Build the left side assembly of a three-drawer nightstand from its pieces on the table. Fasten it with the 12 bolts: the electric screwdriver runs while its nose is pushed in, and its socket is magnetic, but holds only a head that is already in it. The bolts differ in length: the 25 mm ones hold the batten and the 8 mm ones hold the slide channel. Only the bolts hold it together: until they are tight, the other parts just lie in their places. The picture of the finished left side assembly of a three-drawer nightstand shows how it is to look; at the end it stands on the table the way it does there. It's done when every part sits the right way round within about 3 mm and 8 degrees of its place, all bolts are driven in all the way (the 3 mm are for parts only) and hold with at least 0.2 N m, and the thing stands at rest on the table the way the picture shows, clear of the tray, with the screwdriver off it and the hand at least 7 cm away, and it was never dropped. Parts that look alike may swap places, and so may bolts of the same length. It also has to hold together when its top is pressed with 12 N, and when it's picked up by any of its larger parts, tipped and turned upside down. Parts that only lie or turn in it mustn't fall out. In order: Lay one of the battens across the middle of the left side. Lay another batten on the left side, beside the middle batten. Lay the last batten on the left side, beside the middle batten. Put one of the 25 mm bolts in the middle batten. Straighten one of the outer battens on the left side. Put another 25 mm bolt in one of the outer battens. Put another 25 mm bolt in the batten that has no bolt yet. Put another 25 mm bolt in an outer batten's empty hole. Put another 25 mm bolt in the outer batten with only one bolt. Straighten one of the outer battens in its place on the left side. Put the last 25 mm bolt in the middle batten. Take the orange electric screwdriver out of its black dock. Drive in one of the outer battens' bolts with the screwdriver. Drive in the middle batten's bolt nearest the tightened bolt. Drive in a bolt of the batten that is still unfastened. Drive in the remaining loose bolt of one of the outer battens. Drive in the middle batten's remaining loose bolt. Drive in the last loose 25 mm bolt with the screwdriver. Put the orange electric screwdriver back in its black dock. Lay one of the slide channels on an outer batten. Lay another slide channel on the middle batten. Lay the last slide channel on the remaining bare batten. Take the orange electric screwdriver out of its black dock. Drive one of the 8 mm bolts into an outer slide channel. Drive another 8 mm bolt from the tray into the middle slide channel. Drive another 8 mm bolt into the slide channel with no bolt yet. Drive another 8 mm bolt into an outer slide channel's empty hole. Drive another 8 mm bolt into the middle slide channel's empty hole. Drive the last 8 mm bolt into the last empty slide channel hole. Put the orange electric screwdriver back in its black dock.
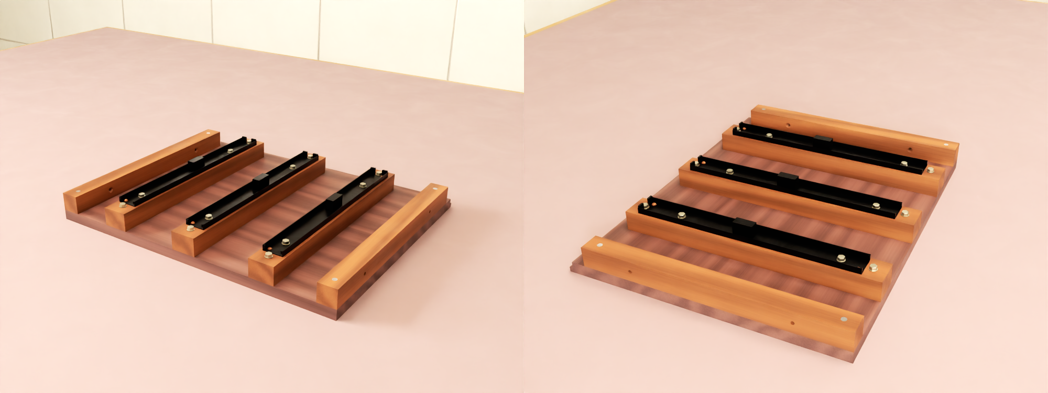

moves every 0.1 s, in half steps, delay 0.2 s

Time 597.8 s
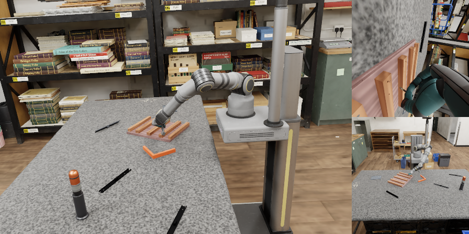C522 R467669646539564566414500551000t515533590i516544591m506537558e521585572

hold
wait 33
R500502502
R498506502
R498516502
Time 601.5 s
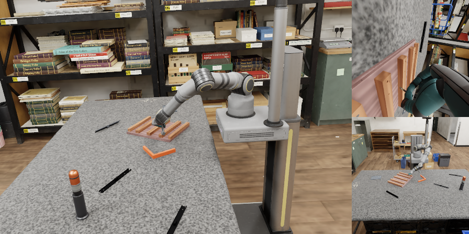C522 R467668646539564566414500551000t515533590i516544591m506537558e521584572

R498524500
R498526500
R496522500
R498514500
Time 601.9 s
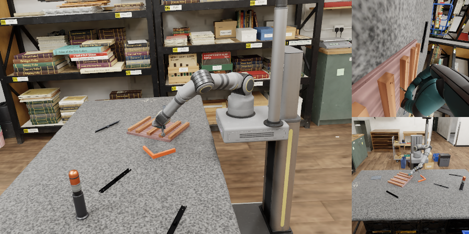C522 R467671646539564566414500551000t515533590i516544591m506537558e520586572

hold
hold
hold
hold
